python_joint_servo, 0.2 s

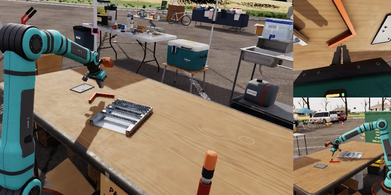R joints -27 7 106 -8 40 17, 732 325 83, 44 12 -89, -28 96 -1, 6. Base. Camera -182 -840 659, 70 59 -40, 67 -74 8
arm.servo_j([-0.478, 0.128, 1.856, -0.139, 0.695, 0.292])
arm.gripper.move(0.006)
base.move(0.000, 0.000, 0.000)

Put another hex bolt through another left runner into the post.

arm.servo_j([-0.390, 0.024, 2.000, -0.134, 0.469, 0.203])
arm.gripper.move(0.000)
